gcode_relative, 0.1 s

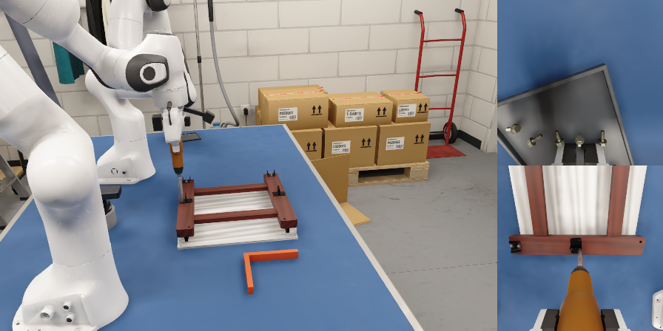R 242 -20 234, 3 0 -100, 0 -100 0, 35. L 208 731 15, 0 0 -100, 12 99 0, 6. Camera 319 -1138 618, 9 92 -38, 99 -11 -3

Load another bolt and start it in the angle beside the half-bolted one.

T1 G91 G1 X0.0 Y0.0 Z0.0 A0.0 B0.0 C0.0 S0.0
T2 G91 G1 X0.0 Y0.0 Z0.0 A0.0 B0.0 C0.0 S8.1
